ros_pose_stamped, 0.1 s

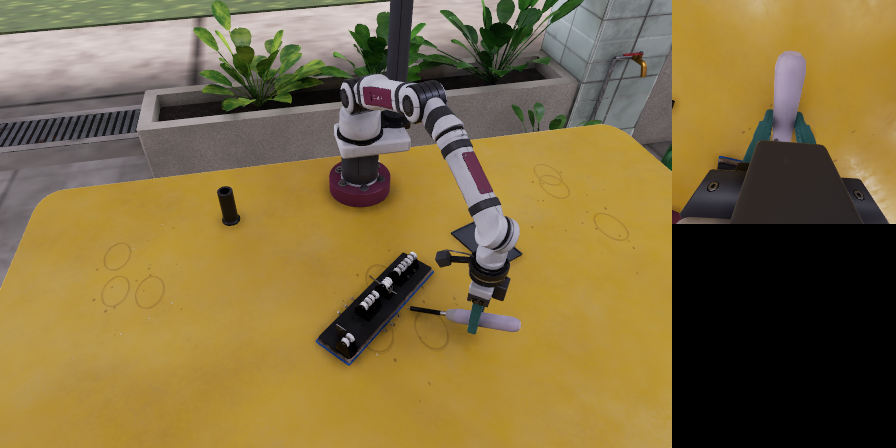R 525 123 51, 1 2 -100, 79 -62 -1, 29. Camera 1053 -237 860, -73 11 -68, 18 98 -2
pose: {position: {x: 0.5252, y: 0.1235, z: 0.0510}, orientation: {x: -0.900, y: -0.437, z: -0.011, w: 0.008}}
gripper: {position: 0.0294}

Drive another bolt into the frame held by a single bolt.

pose: {position: {x: 0.5265, y: 0.1245, z: 0.0527}, orientation: {x: -0.900, y: -0.437, z: -0.012, w: 0.008}}
gripper: {position: 0.0000}
